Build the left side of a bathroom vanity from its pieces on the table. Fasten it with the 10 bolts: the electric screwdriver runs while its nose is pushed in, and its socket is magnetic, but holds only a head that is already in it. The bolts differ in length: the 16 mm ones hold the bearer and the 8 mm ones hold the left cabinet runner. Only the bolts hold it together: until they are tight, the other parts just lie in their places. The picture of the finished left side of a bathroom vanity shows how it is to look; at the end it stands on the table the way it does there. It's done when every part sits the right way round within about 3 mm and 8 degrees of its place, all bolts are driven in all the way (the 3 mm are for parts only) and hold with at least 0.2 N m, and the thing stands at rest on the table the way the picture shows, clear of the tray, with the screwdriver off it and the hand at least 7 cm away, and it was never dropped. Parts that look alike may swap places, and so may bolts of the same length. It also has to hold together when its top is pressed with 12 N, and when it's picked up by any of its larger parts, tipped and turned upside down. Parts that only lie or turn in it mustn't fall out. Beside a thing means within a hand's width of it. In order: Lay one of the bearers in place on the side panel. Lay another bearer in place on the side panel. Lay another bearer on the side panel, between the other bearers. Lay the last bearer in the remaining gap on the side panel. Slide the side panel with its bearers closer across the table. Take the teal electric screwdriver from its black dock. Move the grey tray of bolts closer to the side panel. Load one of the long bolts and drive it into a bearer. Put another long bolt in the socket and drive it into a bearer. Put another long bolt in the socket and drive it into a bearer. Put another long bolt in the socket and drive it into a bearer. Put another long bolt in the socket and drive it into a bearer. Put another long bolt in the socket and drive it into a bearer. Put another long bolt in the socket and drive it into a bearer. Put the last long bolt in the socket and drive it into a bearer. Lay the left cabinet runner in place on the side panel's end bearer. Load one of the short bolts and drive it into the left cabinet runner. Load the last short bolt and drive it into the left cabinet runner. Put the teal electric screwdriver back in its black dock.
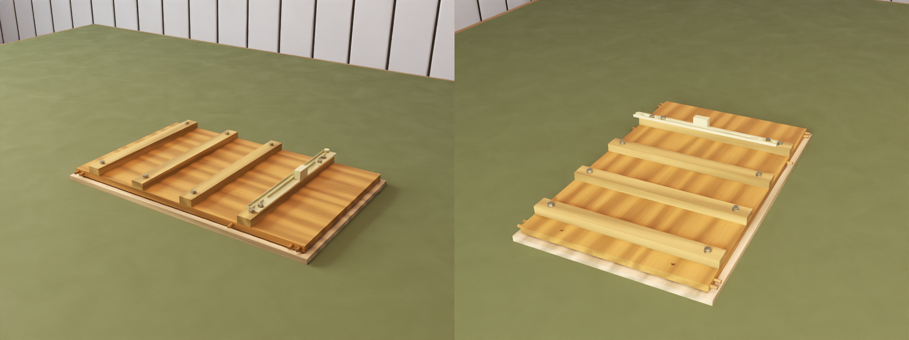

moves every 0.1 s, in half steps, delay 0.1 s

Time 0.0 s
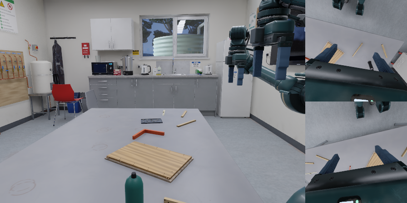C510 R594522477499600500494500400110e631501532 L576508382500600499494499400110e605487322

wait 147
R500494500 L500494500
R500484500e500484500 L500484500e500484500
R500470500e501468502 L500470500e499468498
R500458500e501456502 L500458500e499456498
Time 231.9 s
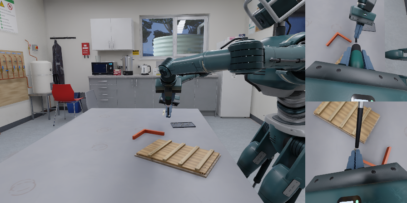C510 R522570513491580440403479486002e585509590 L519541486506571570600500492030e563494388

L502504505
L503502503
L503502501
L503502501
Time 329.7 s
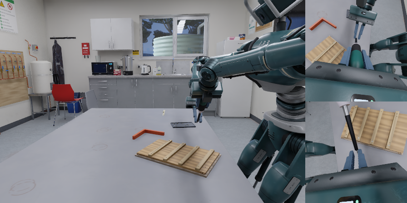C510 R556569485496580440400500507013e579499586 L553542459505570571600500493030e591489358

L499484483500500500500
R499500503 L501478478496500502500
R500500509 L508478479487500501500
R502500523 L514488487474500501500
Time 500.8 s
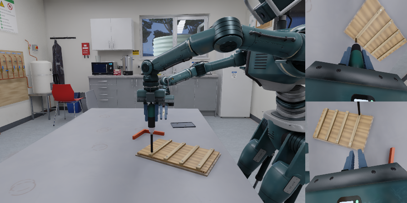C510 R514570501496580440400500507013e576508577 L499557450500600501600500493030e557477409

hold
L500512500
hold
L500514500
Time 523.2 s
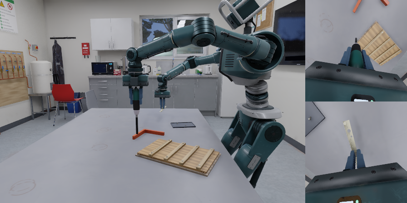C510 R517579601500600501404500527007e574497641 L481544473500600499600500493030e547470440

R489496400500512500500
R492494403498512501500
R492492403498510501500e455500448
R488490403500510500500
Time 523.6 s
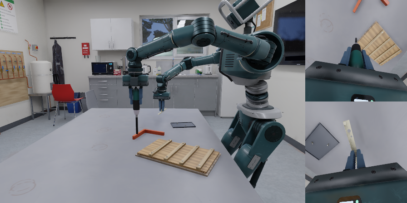C510 R515578579500600500406500535007e564498630 L481544473500600499600500493030e547470440

R486490403500510500500
R490492402500510500500
R491494401500510500500
R493494400498510501500
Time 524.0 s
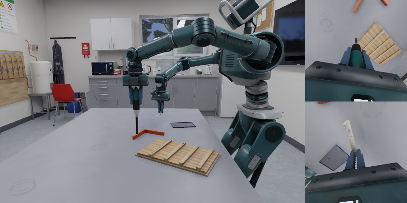C510 R513577557501600500409500542007e555499615 L481544473500600499600500493030e547470440

R492492398498510501500
R491490399500510500500
R489492400500510500500
R488492403501510502500
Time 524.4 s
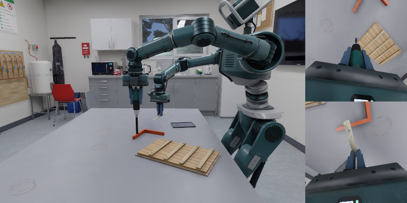C510 R511575535501600500413501549007e550501597 L481544473500600499600500493030e547470440

R490494417499508503500
R494496441498506501500
R497498469
hold
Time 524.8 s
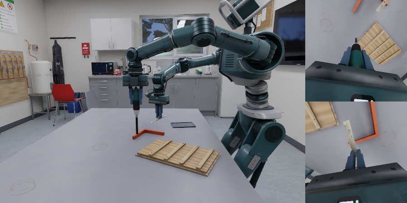C510 R509574522501600500415501553007e548502584 L481544473500600499600500493030e547470440

hold
hold
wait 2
B500501500
B500505500
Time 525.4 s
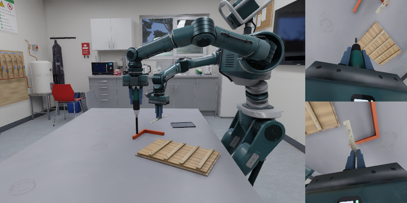C510 R509574521500600500415501553007e548502583 L481544473500600499600500493030e547470440

B500510500
R501500497 B500515500
B499520500
B499525500
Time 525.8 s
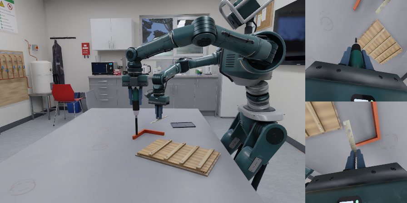C510 R509574517500600499415501553007e548502577 L481544469500600499600500493030e547470434

B499528500
B499531500
B499533500
B500535499
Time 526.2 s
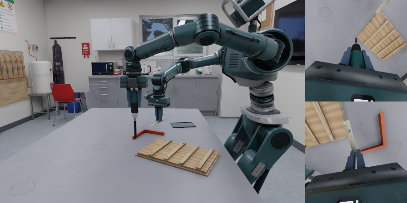C510 R508574504500600500415501553007e548502564 L481544456500600499600500493030e546470421

B500536499
B499537500
B499536500
B499535500
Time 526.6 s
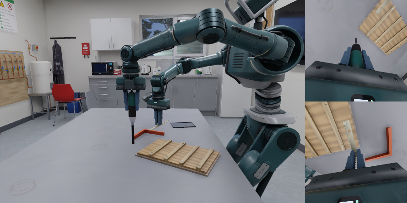C510 R508574488500600500415501553007e547502548 L480544440500600499600500492030e545470405

B499534500
B499532500
B499529500
B499525500
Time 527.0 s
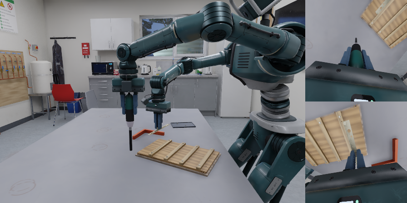C510 R507574473500600500415501553007e546502534 L479544425500600499600500492030e545470391

B500521500
B500517500
B500512500
B500507499
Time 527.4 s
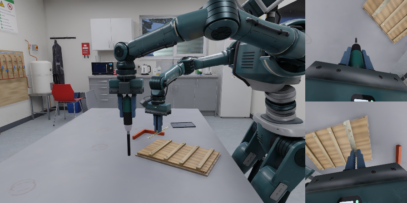C510 R506574465500600500415501553007e546502526 L479544417500600499600500492030e544470383

hold
hold
hold
hold
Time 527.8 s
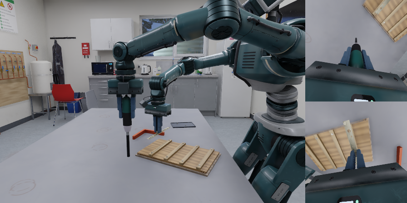C510 R506574464500600500415501553007e546502526 L479544416500600499600500492030e544470383

hold
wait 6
R504502498
R510504493
R519512489500498500500
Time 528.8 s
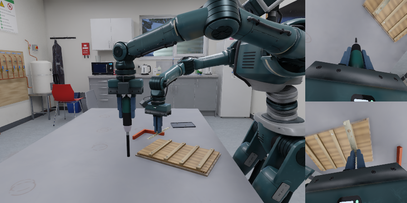C510 R507574464500600500415501553007e546502526 L479544416500600499600500492030e544470383

R527520486
R530528483500498500500
R524532485
R516530491
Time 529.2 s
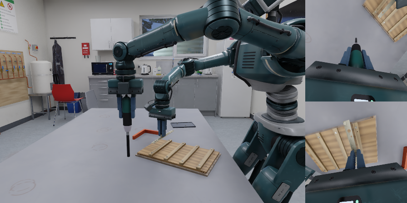C510 R512579460500600500415500552007e547505525 L479544416500600499600500492030e544470383

R509524496
R502514499
R500506500
hold
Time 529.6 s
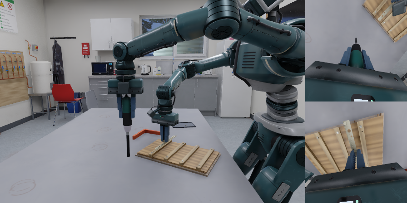C510 R514584460500600500415501552007e547507524 L479544416500600499600500492030e544470383

hold
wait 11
R496502502
R492506506
R482510510
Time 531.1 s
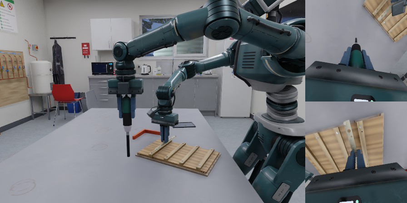C510 R513584460500600500415500552007e547507524 L479544416500600499600500492030e544470383

R472514515
R471516513
R478518510500500500500
R487516506
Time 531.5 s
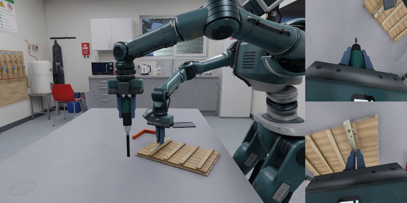C510 R508587463501600500414501552007e548509522 L479544416500600499600500492030e544470383

R495512502
R499510498
R502508499502500499500
R500504500
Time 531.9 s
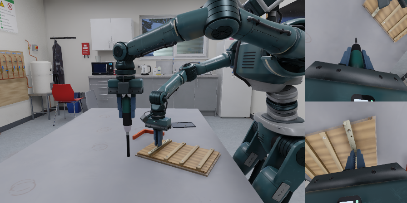C510 R507590463501600500415501552007e548511520 L479544416500600499600500492030e544470383

R498502501
hold
R502502499
R503502497
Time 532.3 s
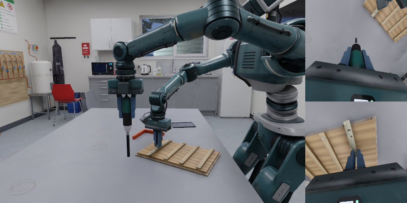C510 R507591463501600500415501552007e548511520 L479544416500600499600500492030e544470383

R504502498
R503502501
R502502504
R500504504
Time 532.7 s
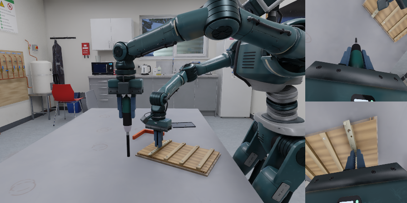C510 R507591463501600500414501552007e548511520 L479544416500600499600500492030e544470383

R498504501
hold
R502504499
hold
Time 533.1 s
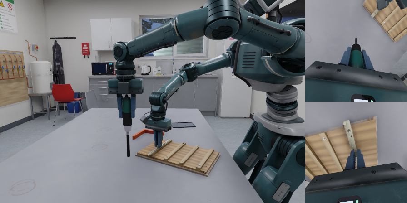C510 R507591462501600500415501552007e548511520 L479544416500600499600500492030e544470383

R503504503
R503506503
R501506502500500500500
R498508501
hold
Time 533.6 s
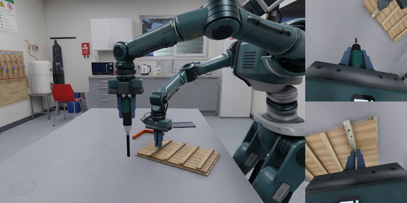C510 R507591463500600499414501552007e548511521 L479544416500600499600500492030e544470383

R501506502
hold
hold
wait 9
R500504500
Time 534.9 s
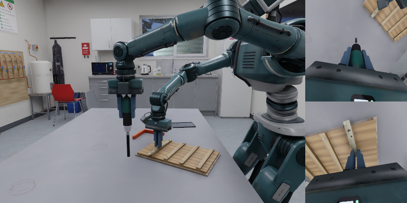C510 R507591462500600499415501552007e548511521 L479544416500600499600500492030e544470383

R499504498
R499504498502498499500
hold
R502506499502502499500
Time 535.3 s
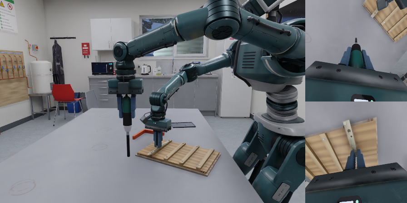C510 R506591462500600499414500551007e549511520 L479544416500600499600500492030e544470383

R504506500502504499500
R503506503
R503506507501498497500
R504506509
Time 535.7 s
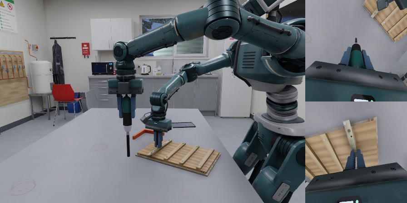C510 R507591462500600499415500552007e548511520 L479544416500600499600500492030e544470383

R503506507502500499500
R501506506502504499500
R498506505
R501506502502500499500
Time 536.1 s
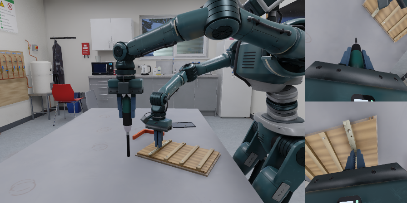C510 R507591463501600499415501553007e548511521 L479544416500600499600500492030e544470383

R503506501502496499500
R504506500502494499500
R504506498
R500506496502500499500
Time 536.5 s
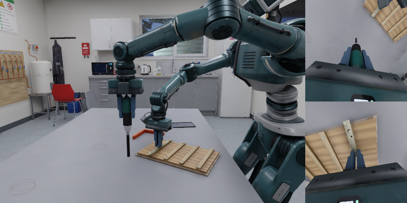C510 R507591463500600499414501551007e548511521 L479544416500600499600500492030e544470383

R496506495
hold
R498506501
R501506502500502500500
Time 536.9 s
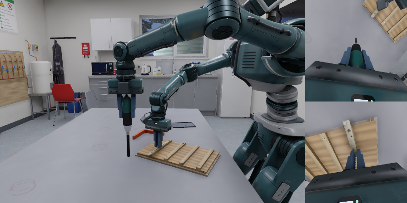C510 R507591462500600500414501551007e549511520 L479544416500600499600500492030e544470383

R503506501500504500500
R504506505500502500500
R503506507
R501506508
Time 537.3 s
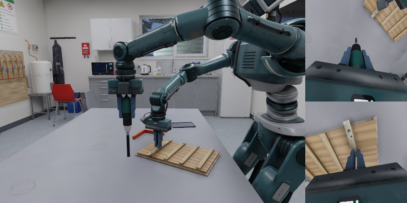C510 R507591463500600500415500552007e548511521 L479544416500600499600500492030e544470383

R500506504502502499500
R501506502502500499500
R503506501502498499500
R504506498502496499500
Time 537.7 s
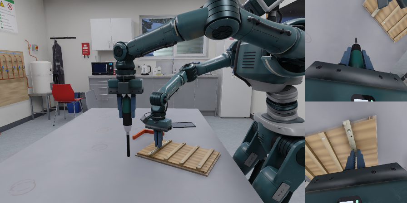C510 R507591463500600500415500552007e548511521 L479544416500600499600500492030e544470383

hold
R501506497
R499506498500502500500
hold
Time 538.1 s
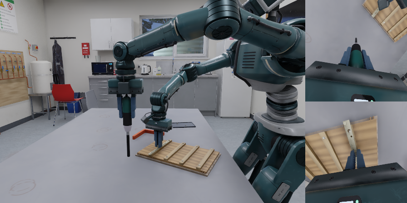C510 R507591463500600500414500551007e548511521 L479544416500600499600500492030e544470383

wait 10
R500502500
R500500500
R498494501
R498488501
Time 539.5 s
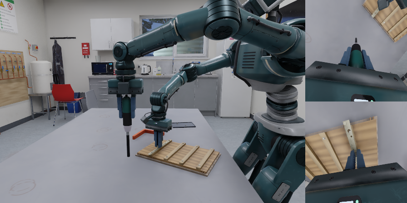C510 R507591463500600500414500552007e548511521 L479544416500600499600500492030e544470383

R497486499
R499490498
hold
hold
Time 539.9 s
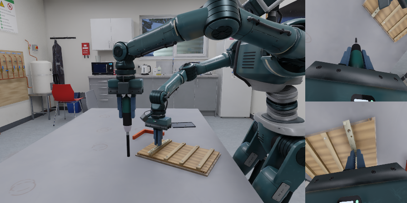C510 R507589462500600500415500552007e548510521 L479544416500600499600500492030e544470383

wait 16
R501492502
R499478503
R498460501
R500446500501500497500
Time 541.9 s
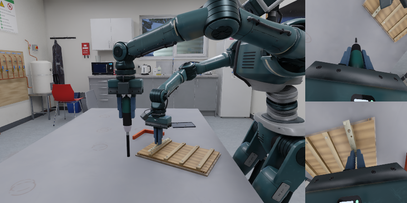C510 R507586463500600500415500552007e547507523 L479544416500600499600500492030e544470383

R509450496
R523466488500500500500
R531494482
R531522482
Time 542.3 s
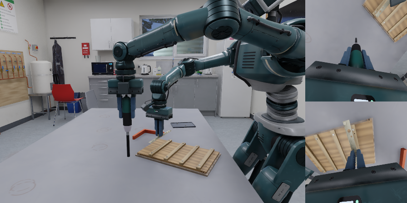C510 R510577461501600500414501552007e546503524 L479544416500600499600500492030e544470383

R525536487
R513532494
R504520498
R500508500
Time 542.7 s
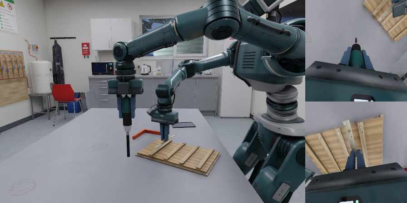C510 R514583459501600500415501552007e547507523 L479544416500600499600500492030e544470383

hold
hold
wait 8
R500500500
R495504502
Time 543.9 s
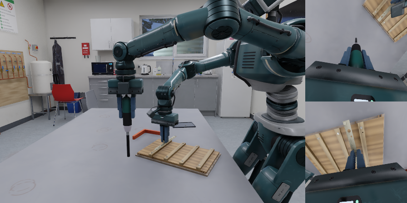C510 R514584459501600500415501552007e547507523 L479544416500600499600500492030e544470383

R487508506
R478512514
R471516519
R474520520
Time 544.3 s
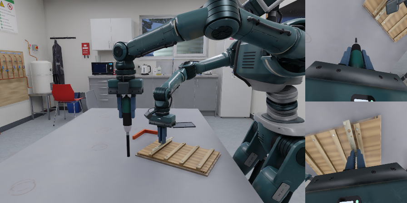C510 R509586461501600500415501552007e548508522 L479544416500600499600500492030e544470383

R482520514
R492516506
R497512499
R499508498
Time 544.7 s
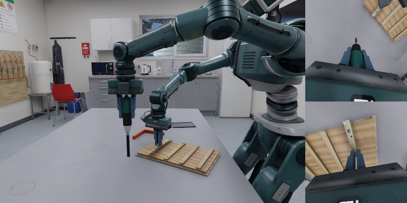C510 R507590463501600500415501552007e548511521 L479544416500600499600500492030e544470383

R499504498
hold
R500500500
R500502500
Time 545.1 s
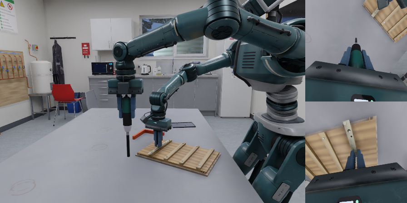C510 R507591463501600500415501552007e548511521 L479544416500600499600500492030e544470383

R502502499
hold
R503500501502500499500
hold
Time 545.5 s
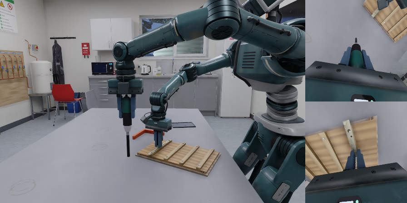C510 R507591463501600500415501552007e548511520 L479544416500600499600500492030e544470383

R502502504
R499502503
R496502502
R499502498
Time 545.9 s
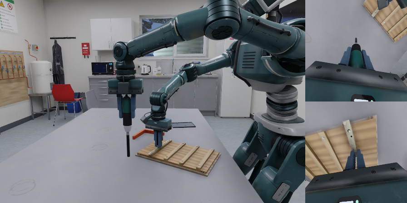C510 R507591463501600500415501552007e548511520 L479544416500600499600500492030e544470383

R503504497
R504504500
R502506504
hold
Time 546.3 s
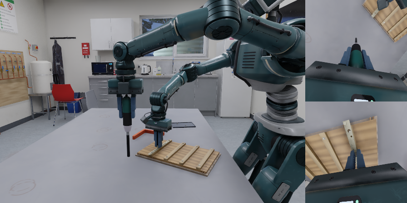C510 R507591463501600500414501552007e548511520 L479544416500600499600500492030e544470383

R499506503500500500500
R501508502
hold
R501510502
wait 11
R502508499
R499508498
R499508498500498500500
hold
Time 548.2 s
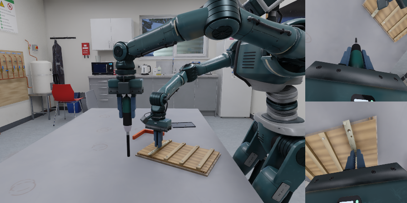C510 R507591463501600500414501552007e549511520 L479544416500600499600500492030e544470383

R502508499500502500500
R503508501500504500500
R503508503500502500500
R504508505
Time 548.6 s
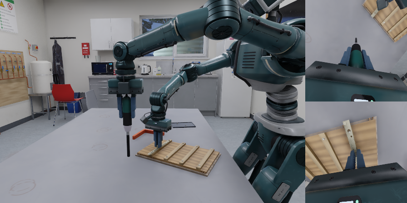C510 R507591463500600500415500552007e548511520 L479544416500600499600500492030e544470383

R506508508
hold
R501508506
R501508506502502499500
